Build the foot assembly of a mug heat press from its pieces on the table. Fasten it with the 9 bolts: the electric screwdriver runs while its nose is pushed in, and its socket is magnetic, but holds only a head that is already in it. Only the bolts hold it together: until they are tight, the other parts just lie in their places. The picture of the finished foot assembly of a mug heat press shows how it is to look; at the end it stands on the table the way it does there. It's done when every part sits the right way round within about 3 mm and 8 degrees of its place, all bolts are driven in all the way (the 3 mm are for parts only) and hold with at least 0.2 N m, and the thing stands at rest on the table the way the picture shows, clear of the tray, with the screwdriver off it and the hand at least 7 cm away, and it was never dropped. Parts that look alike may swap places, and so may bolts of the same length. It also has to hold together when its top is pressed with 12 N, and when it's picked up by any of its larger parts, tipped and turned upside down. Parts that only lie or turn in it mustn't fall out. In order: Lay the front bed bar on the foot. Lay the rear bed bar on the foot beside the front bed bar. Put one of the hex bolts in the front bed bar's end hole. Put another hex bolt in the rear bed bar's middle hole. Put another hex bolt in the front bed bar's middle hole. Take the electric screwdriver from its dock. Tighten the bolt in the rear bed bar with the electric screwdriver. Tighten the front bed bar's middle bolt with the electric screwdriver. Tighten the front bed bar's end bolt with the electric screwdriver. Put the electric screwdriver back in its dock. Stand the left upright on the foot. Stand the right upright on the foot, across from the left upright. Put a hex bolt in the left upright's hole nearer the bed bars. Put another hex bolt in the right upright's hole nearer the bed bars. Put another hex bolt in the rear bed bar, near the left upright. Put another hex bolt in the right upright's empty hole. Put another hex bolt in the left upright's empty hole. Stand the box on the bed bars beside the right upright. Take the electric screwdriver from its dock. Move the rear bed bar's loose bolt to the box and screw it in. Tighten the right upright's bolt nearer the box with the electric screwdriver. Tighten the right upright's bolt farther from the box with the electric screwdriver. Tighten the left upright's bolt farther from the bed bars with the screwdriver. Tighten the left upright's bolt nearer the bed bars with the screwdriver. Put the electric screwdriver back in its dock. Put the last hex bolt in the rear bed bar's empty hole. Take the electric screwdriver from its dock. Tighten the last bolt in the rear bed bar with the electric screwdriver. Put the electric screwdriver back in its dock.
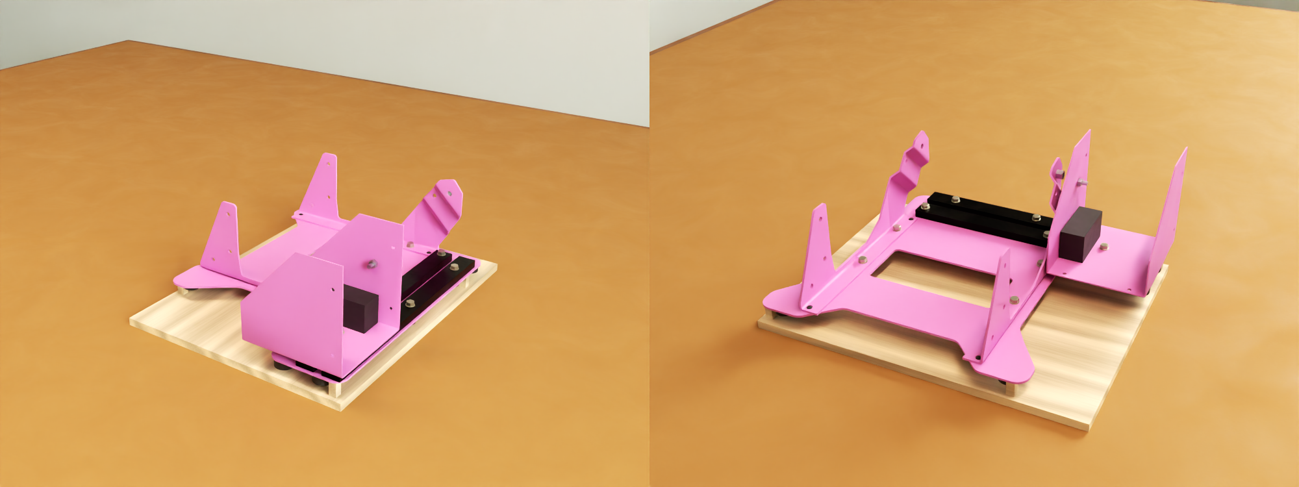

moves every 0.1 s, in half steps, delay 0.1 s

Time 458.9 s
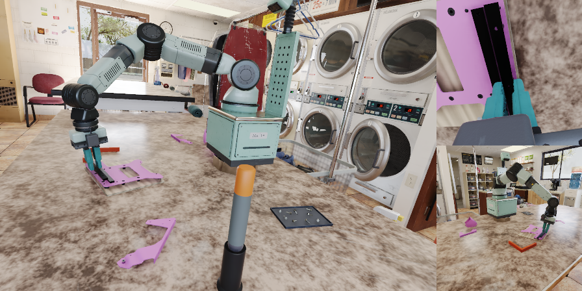C517 R410583436510599509427513433013e440477488

R500510498
R498510499
R498508499
R500506500
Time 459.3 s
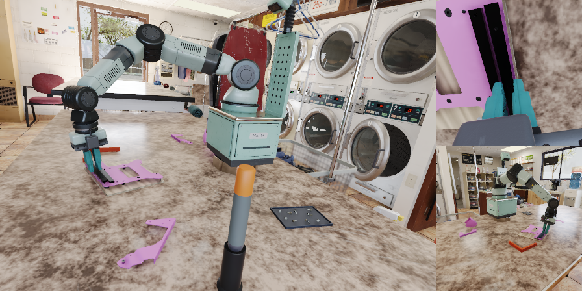C517 R410584436510599509427513433013e439479487

R502506500
R502504501
R500504502
R500504502
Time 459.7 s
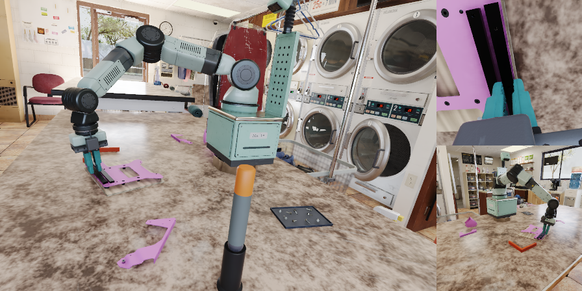C517 R410586436510599509427513433013e439479487

R500504500
hold
hold
R502502500500500500500
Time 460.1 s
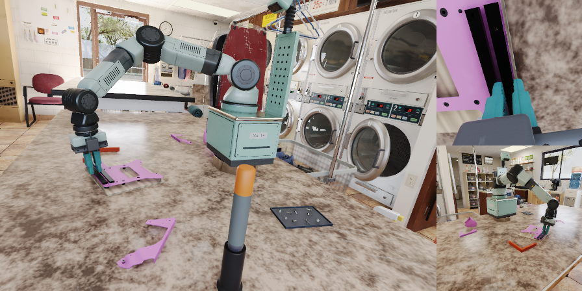C517 R410586436510599508427513433013e439480487

hold
hold
R502502500500500500514
R502502500500500500507
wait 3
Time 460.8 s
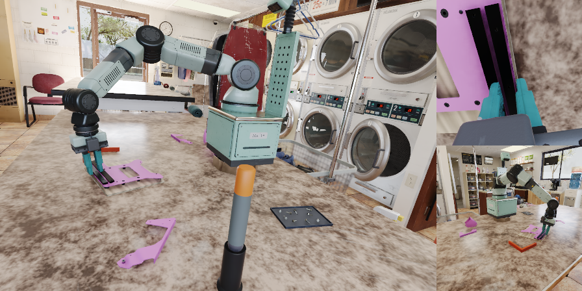C517 R410586436510599508427513433020e439480487

hold
R498496500
R498486499
R497470497
R497456495
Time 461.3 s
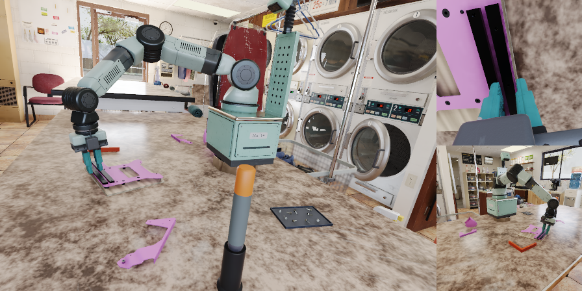C517 R410584436510599509427513433020e439479487

R495448495
R495444495
R495446497e504476509
R493454498
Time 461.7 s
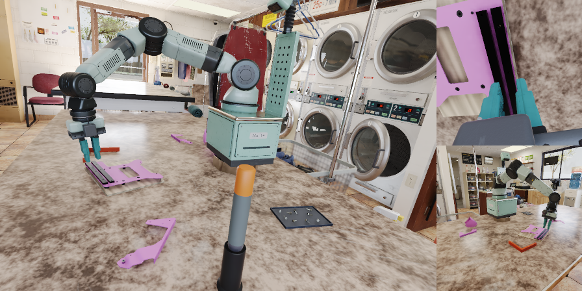C517 R409573435509599508427513433020e441473488

R496468499
hold
hold
hold
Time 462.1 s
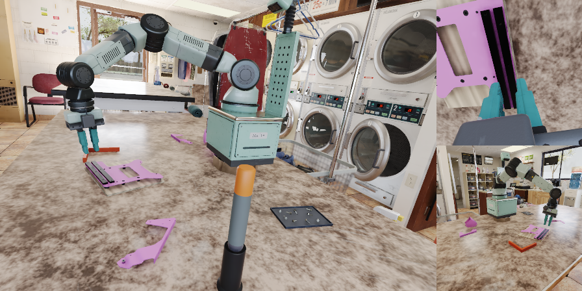C517 R408568435510599508427513433020e442470489

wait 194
R511498493500498498500
R537498476497492495500
R564500459492486494491
R580504451490482492500
